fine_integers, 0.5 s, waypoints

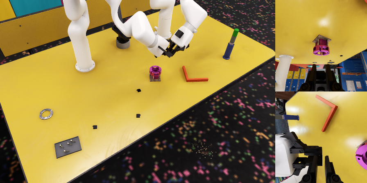R 406 40 931, 1 70 -71, -1 -71 -70, 16. L 406 87 915, -1 -71 -70, 100 0 -1, 20. Camera 1148 -681 1674, -56 40 -73, 57 82 1
40610,3975,93137,-23629,187,-107,1579,40633,8744,91522,17515,17626,-7489,1999

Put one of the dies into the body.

40633,3932,93142,-23631,195,-112,0,40637,8744,91529,17516,17626,-7488,0
